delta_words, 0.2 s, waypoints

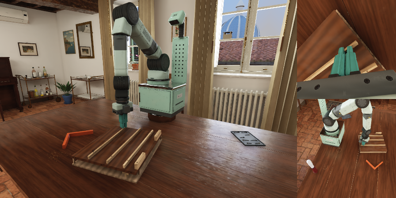R -134 336 779, -1 100 0, 78 1 63, 6. Camera 406, 0 24 97, 100 1 0

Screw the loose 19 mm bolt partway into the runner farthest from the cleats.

R right 1 down 1 cw 9 close 6
